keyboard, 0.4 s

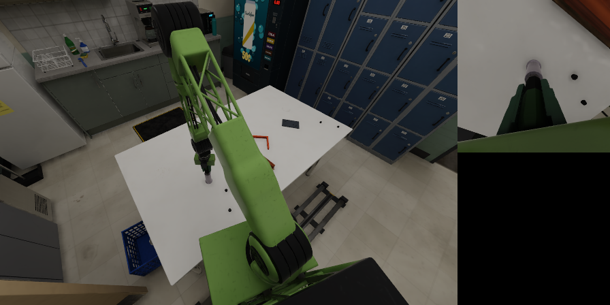R -133 843 562, 0 100 0, 100 0 -7, 27. Base. Head -19 50. Camera 964, 0 77 64, 100 0 0

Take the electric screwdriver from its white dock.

> r46 x27
